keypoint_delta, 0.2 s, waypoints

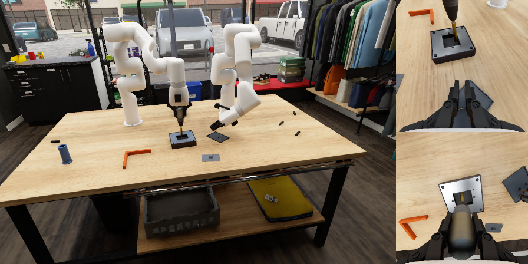R -114 461 1140, -1 100 0, 100 1 0, 36. L 75 553 1155, -81 59 3, 5 2 100, 10. Camera 629, -2 45 89, 100 4 0

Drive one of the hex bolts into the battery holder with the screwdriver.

R498507502537500499466499499 L491488489524522520516521521
